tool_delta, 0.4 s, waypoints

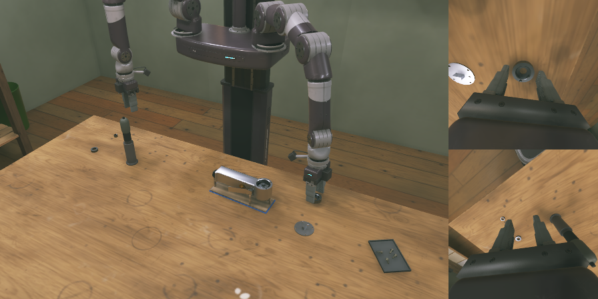R -396 689 1334, 0 100 0, 66 0 -75, 42. L 307 833 944, 6 100 -6, 65 1 76, 58. Base. Camera 861, -1 56 83, 100 1 0

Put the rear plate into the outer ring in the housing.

R500500500500500500500 L500500504500500500500 B500499500
